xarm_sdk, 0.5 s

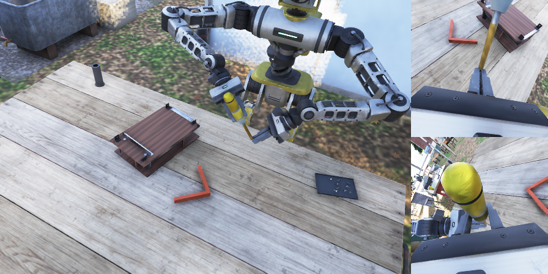R 500 -31 257, 48 71 -51, 51 -70 -49, 33. L 458 36 141, 37 -64 -67, -87 -50 0, 3. Base. Camera 1273 182 921, -66 -28 -70, -44 90 6
right.set_servo_cartesian([499.6, -31.1, 257.3, -136.1, -44.5, 2.1])
right.set_gripper_position(258)
left.set_servo_cartesian([457.9, 35.8, 141.1, -179.9, -48.0, -60.2])
left.set_gripper_position(22)
base.move(0.0, 0.0, 0.0)

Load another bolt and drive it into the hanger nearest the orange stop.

right.set_servo_cartesian([498.9, -31.0, 257.7, -136.1, -44.5, 2.2])
right.set_gripper_position(183)
left.set_servo_cartesian([456.2, 39.2, 145.6, -179.9, -48.2, -60.2])
left.set_gripper_position(70)
